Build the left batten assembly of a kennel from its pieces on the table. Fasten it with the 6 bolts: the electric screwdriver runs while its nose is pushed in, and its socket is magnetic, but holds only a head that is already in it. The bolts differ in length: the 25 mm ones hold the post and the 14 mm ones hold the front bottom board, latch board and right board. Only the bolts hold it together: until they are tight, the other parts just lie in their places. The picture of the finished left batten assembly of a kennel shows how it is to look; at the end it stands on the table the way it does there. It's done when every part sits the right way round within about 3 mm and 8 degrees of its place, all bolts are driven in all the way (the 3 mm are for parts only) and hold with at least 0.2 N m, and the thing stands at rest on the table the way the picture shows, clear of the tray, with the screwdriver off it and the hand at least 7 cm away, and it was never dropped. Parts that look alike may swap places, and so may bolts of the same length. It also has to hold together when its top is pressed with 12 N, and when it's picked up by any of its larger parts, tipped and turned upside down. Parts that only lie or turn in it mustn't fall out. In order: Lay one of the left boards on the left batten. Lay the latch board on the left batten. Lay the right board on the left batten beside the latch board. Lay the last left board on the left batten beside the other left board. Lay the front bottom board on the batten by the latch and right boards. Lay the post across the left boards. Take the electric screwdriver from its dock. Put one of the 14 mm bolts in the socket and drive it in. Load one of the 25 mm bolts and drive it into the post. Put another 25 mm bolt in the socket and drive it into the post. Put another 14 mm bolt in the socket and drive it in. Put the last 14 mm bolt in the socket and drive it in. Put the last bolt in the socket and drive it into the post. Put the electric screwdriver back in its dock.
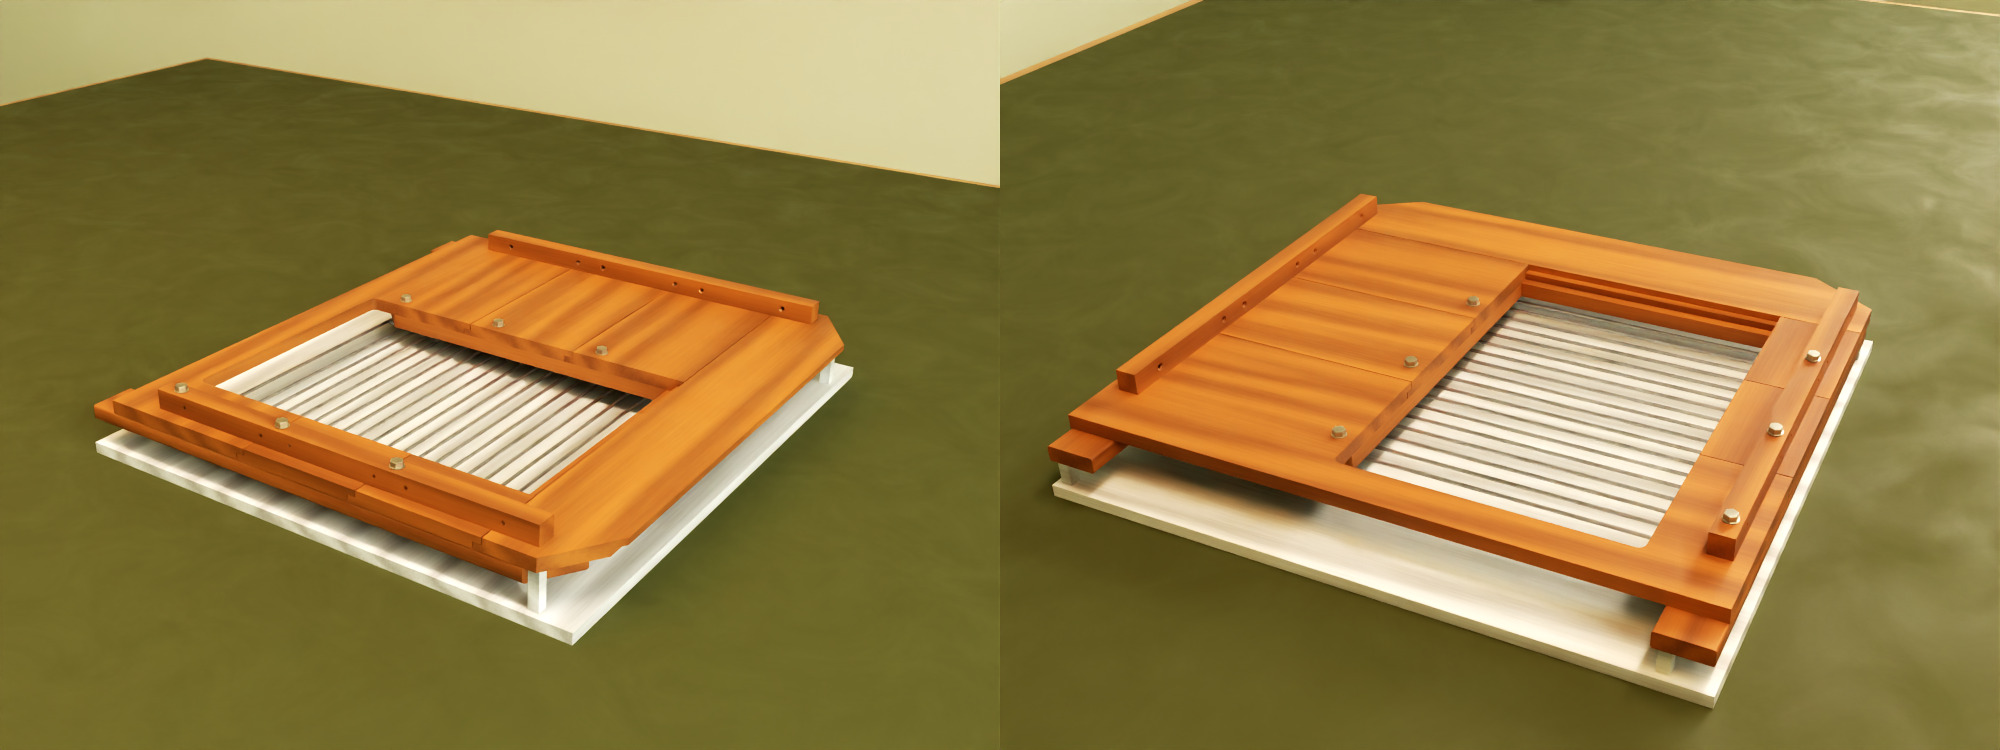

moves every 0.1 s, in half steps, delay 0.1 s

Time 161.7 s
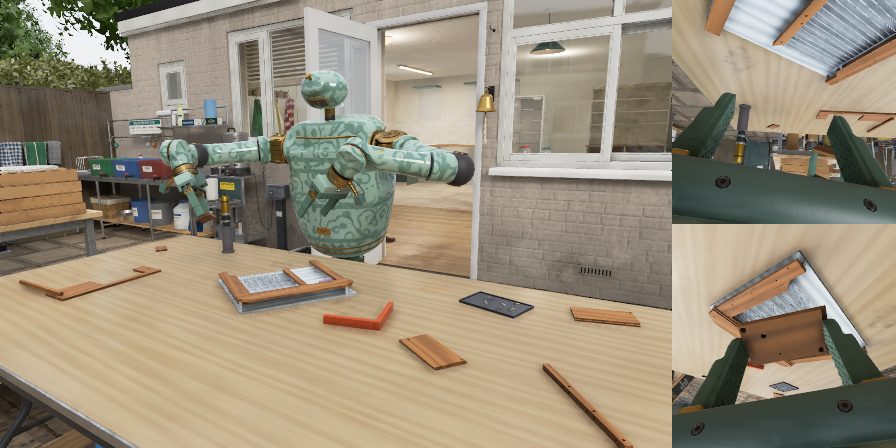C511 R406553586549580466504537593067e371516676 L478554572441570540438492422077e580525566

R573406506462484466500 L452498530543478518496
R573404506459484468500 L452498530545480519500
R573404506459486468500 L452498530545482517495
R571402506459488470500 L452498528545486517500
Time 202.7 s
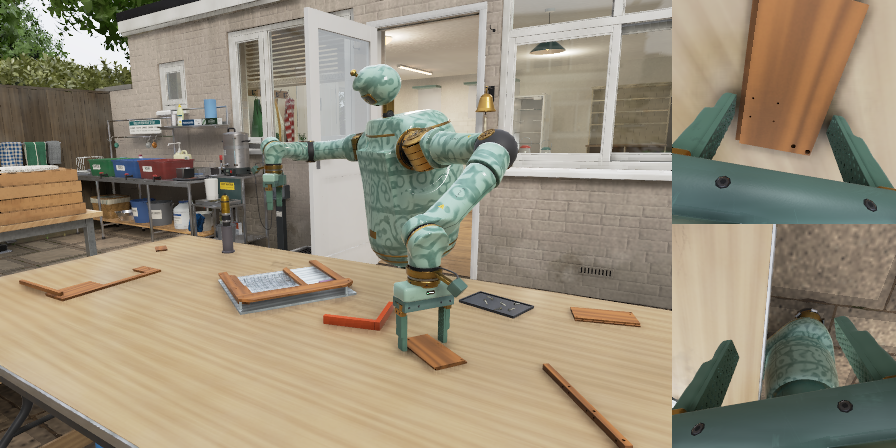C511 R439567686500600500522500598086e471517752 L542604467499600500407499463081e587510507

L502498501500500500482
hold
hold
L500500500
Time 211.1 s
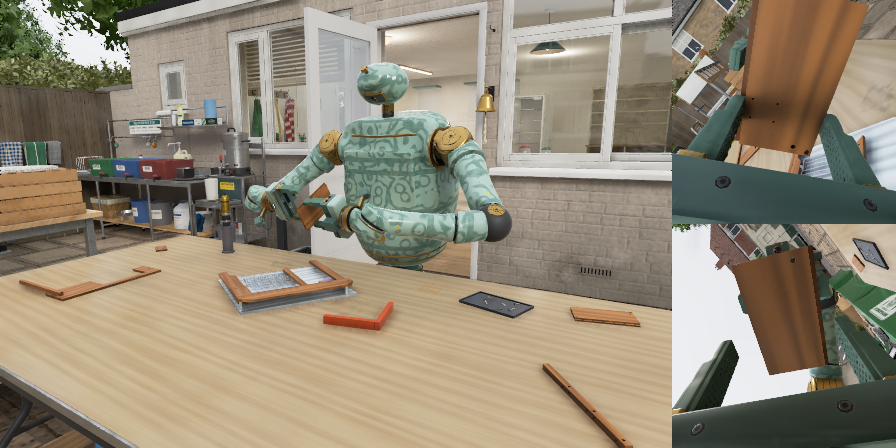C511 R480548573577500436532587538086e434559678 L484551563423501564533587538067e601554532

B503495546
B502496535
B501497523
B500499511
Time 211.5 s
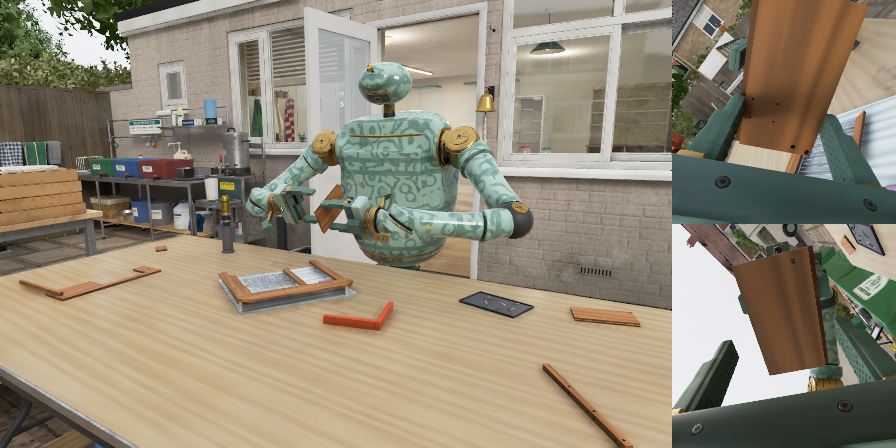C511 R488548565584500446527587541086e430559665 L493552555416501554528587541067e612554538

hold
hold
hold
hold
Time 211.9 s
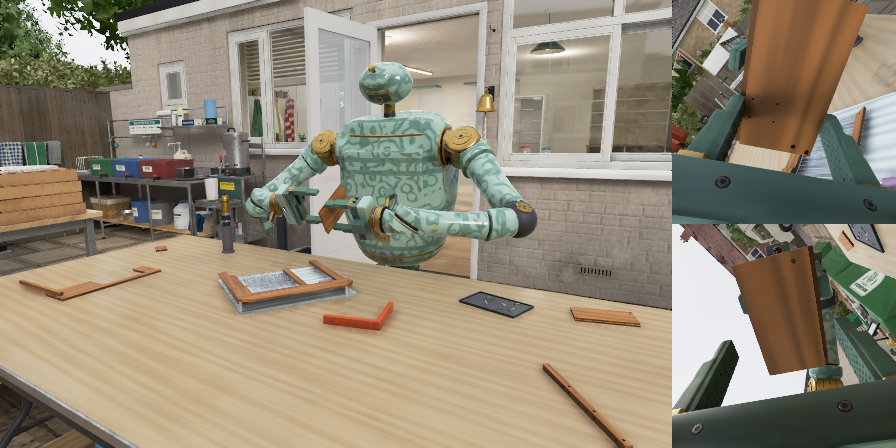C511 R489548564585500447526587542086e430559664 L494552555415501553527587542067e613554538

hold
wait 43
R502500501500500500503
R512500495
R522500488500500500492
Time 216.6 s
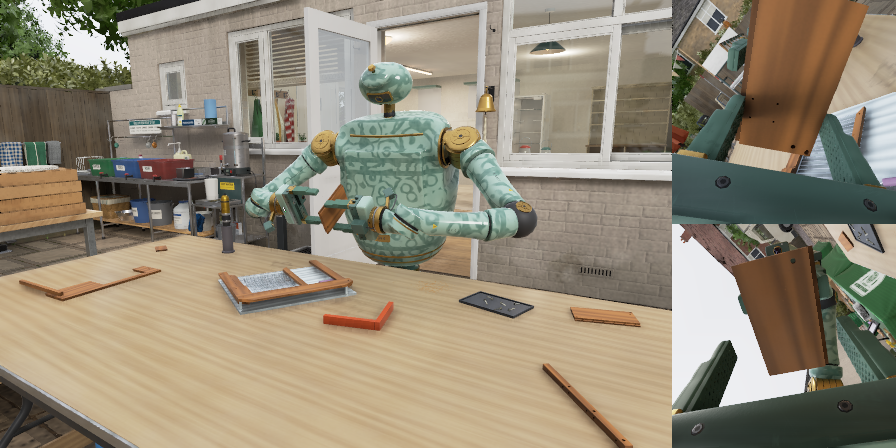C511 R490548564585500447527587542089e430559664 L494552555415501553527587542067e612554538

R530498482
R533500480
R525500484
R515500492
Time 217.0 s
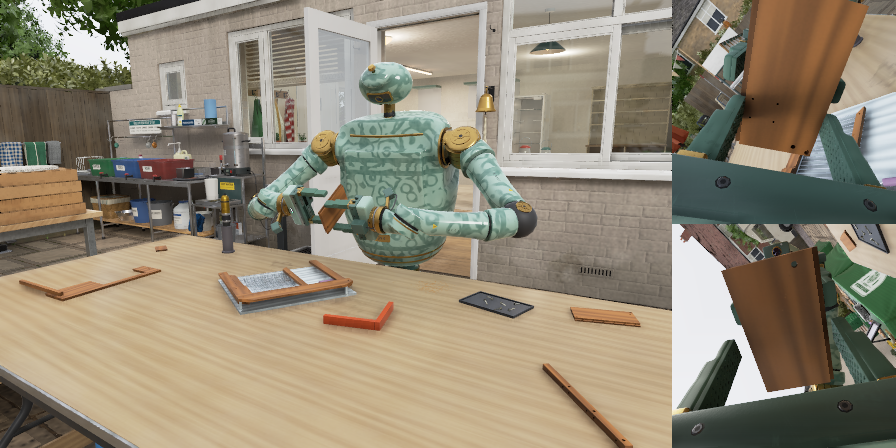C511 R496548560585500447527587542081e432560659 L494552555415501553527587542067e612554538

hold
hold
hold
R499500502500500500483
hold
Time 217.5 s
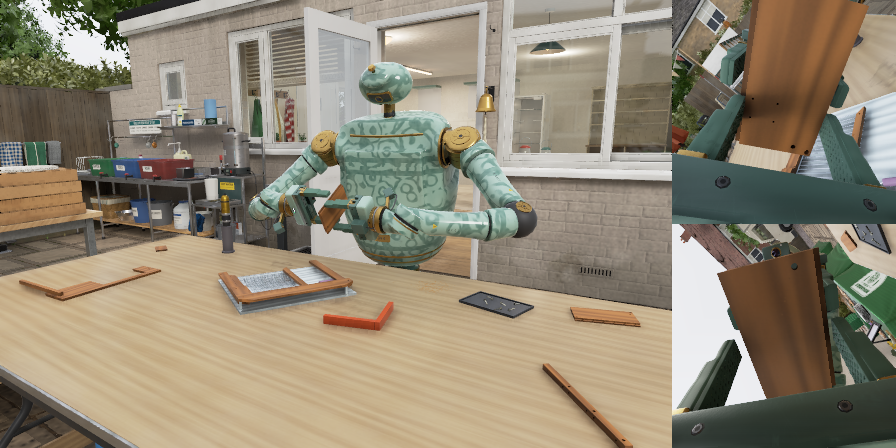C511 R496548559585500447527587542078e432561658 L494552555415501553527587542067e612554538

hold
hold
R502498501500500500495
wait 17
L500500500500500500519
hold
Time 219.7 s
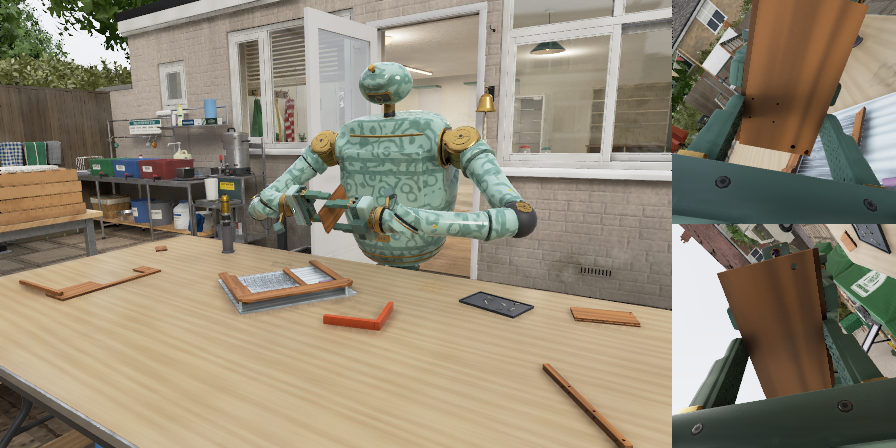C511 R496548559585500447527587542067e432560658 L494552555415501553527587542075e612554538

hold
hold
L506498500
L515498492
R500500500501500502500 L530498482e524506511
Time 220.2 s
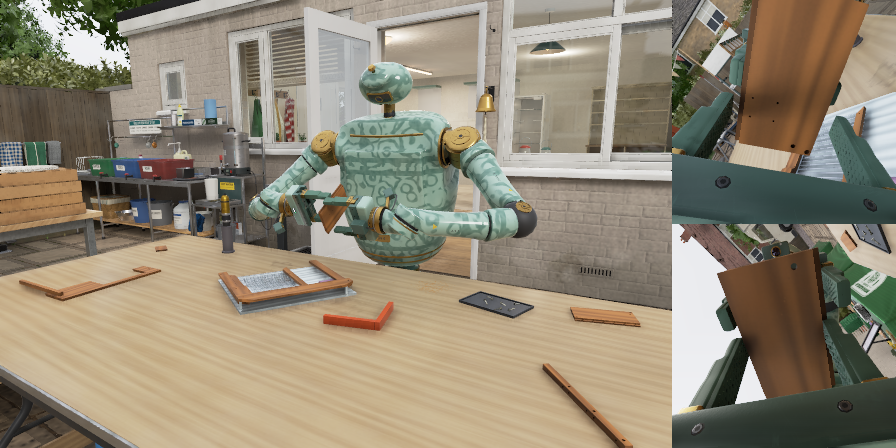C511 R496548559585499447527587542067e432561658 L495552554415501553527587542086e614554538

R500502500 L546502471499500498500e534510518
R500506500505500505500 L564506464495500495500e548506522
R500512500507500510500 L579508462493500490500e559490519
R498518499513500520500 L590512463488500482500
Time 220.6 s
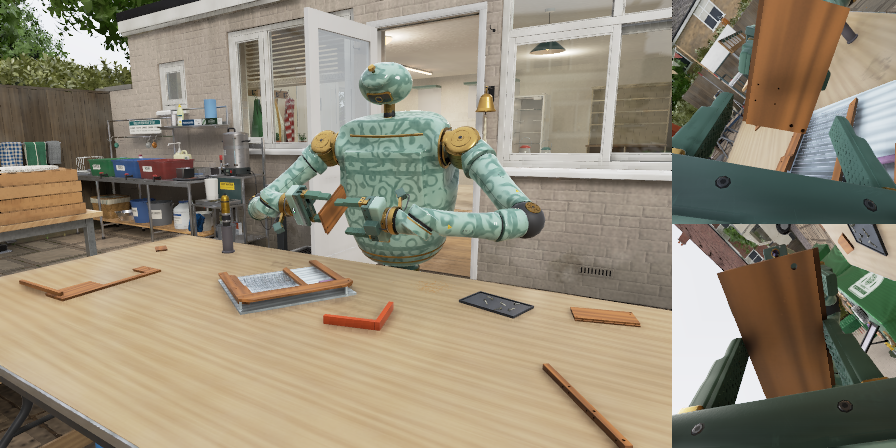C511 R496549559585503447524587544067e430558657 L505552548415505553530587540086e623554543

R499526498518500526500 L593514464486502477500
R497532497522500531500 L595516467484502475500
R494534498524500534500 L597520467483502472500
R492534498523500536500 L599522466482500470500
